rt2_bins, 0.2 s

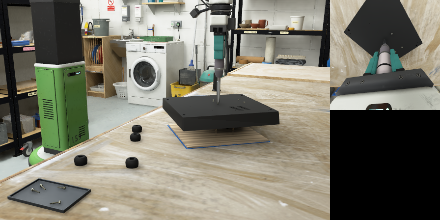R 750 -151 266, 2 0 -100, -17 98 0, 31. Base. Camera 1106 -1212 375, -45 86 -26, 89 46 0

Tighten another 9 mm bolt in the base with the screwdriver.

0 128 128 123 128 128 128 255 128 128 128
